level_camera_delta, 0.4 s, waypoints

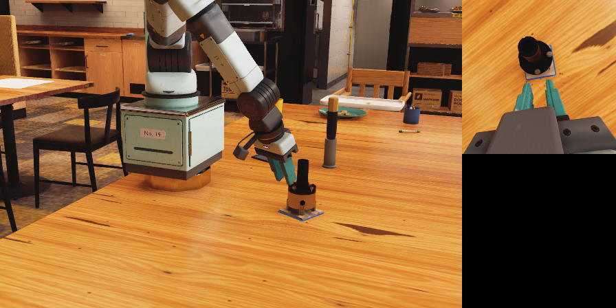R 136 387 1201, 33 89 31, 66 2 -75, 24. Camera 498, 0 27 96, 100 -1 0

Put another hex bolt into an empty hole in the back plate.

R500499500500500500505
